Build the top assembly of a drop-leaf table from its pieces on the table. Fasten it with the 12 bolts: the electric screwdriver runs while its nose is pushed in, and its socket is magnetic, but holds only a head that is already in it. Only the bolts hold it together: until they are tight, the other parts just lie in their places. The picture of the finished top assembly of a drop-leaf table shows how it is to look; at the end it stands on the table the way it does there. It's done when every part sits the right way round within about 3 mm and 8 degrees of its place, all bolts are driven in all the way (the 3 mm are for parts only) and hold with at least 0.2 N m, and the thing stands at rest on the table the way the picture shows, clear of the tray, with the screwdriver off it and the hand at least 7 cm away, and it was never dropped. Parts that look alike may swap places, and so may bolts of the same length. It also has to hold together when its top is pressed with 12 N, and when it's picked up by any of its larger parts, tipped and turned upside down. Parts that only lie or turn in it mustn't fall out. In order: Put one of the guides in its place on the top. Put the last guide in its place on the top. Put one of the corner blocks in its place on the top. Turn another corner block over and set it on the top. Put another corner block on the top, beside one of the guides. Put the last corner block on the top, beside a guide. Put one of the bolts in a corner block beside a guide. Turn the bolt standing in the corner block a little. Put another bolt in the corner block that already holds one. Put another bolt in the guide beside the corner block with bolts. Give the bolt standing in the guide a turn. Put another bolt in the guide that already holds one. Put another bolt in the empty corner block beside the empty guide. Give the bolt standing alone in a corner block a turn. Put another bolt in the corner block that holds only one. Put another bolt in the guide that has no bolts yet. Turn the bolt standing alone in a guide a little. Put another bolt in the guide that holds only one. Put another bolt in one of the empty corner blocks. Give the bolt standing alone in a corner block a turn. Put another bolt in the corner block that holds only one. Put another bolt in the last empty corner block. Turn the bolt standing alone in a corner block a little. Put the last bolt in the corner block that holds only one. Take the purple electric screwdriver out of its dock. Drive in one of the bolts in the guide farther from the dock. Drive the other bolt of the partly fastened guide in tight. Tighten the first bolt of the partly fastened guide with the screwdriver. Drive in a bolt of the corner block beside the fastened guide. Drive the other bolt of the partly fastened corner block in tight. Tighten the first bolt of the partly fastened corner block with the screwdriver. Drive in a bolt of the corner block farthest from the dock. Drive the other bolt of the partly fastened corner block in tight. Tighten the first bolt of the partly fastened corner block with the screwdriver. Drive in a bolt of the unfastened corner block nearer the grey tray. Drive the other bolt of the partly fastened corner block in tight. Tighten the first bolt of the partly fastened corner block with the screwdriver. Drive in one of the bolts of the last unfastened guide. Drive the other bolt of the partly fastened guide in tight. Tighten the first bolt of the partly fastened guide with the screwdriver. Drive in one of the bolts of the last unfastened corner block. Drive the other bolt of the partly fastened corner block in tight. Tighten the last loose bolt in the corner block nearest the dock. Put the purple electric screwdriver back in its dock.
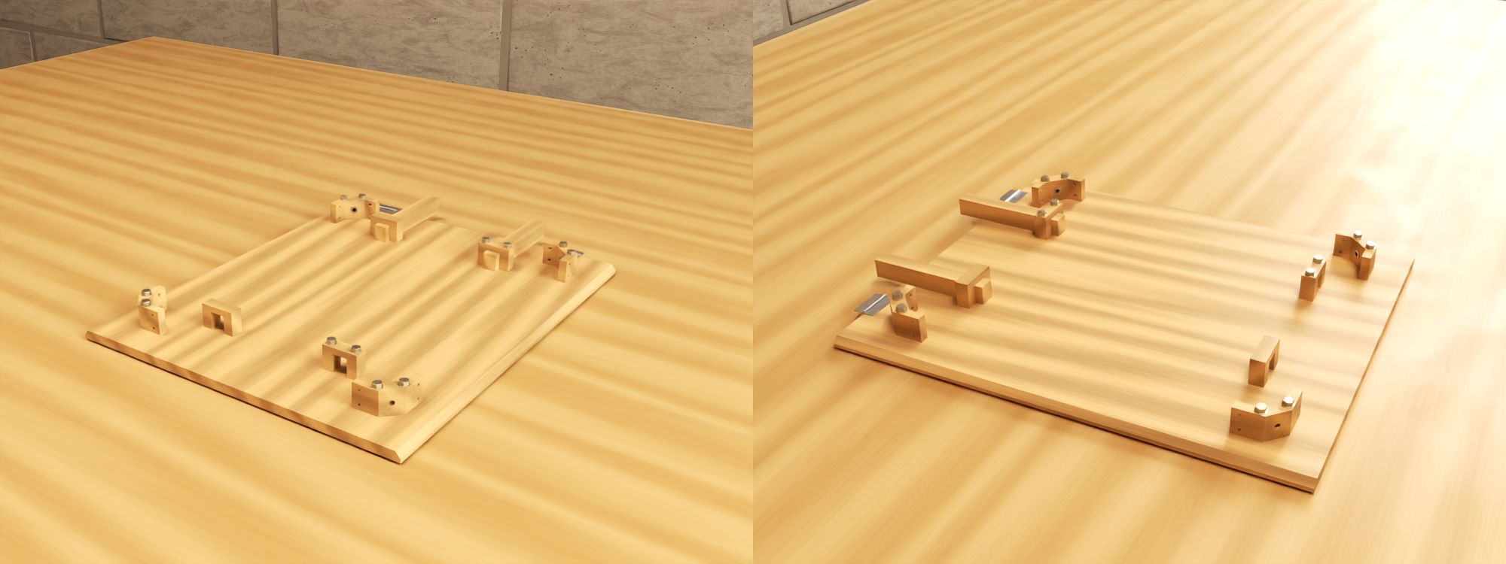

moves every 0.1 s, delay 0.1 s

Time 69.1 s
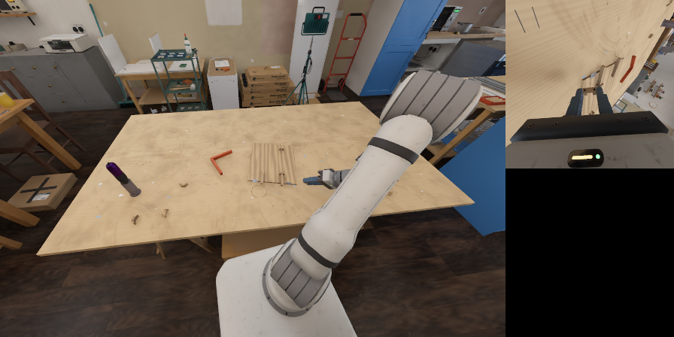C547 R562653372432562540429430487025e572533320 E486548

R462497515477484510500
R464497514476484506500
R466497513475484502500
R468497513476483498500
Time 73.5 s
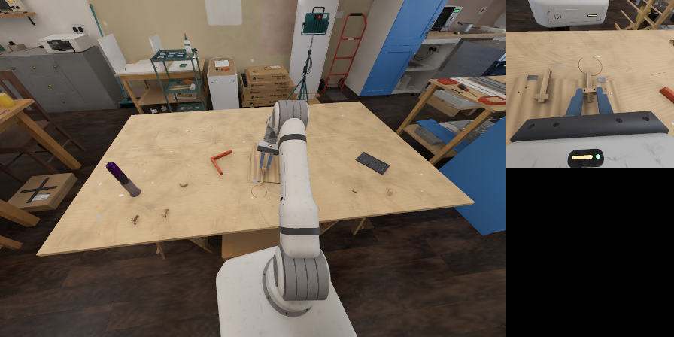C547 R515656395478561424403478511025e528565365 E486548

R499507502
R499506501
R499505500
hold
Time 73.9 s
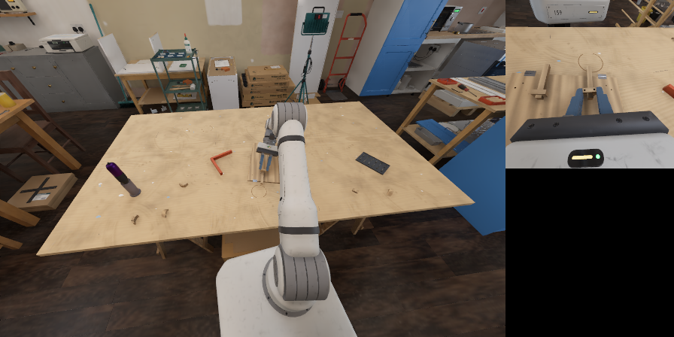C547 R514659395479561424403478510025e527568366 E486548

R498501500
hold
R498501500500500499500
R498500500500500496500
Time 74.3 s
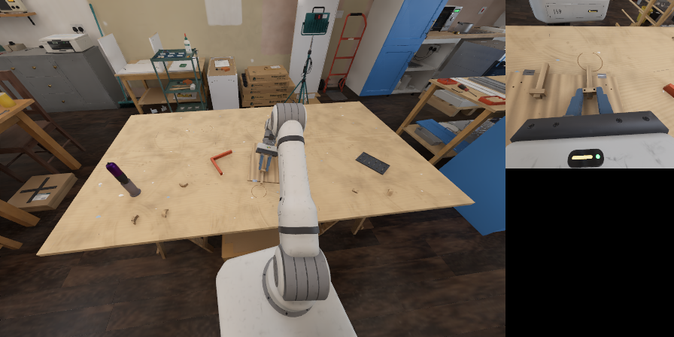C547 R514659395479561424403478510025e527568366 E486548

R497500500499500492500
R497500500499500490500
R498501500499500490500
R499501500499500491500
